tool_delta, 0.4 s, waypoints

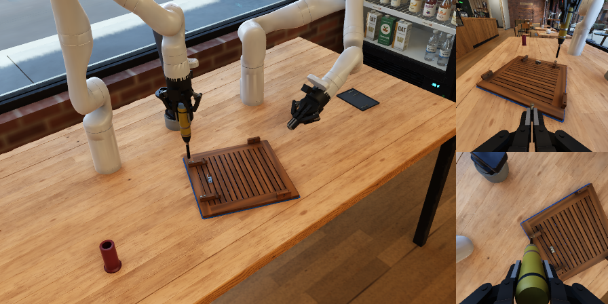R -170 787 1234, 2 100 1, 97 -2 -25, 33. L 192 906 1341, -70 49 -52, -61 -4 79, 2. Camera 1770, -2 61 80, 100 4 0

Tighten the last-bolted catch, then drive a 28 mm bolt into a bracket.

R511540461500500500490 L500499500500498500498
